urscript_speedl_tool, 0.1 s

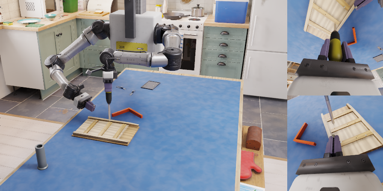R -290 783 1580, 79 35 -51, -54 1 -84, 2. L -186 637 1521, -2 100 0, -9 0 100, 32. Base. Camera 877, 0 41 91, 100 0 0

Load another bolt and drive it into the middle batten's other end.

speedl(in_tool([0.000, 0.000, 0.000, 0.00, 0.00, 0.00]), a=5) # right
rq_move(255) # right
speedl(in_tool([0.000, 0.000, 0.000, 0.00, 0.00, 0.00]), a=5) # left
rq_move(255) # left
set_base([0.000, 0.000, 0.00])
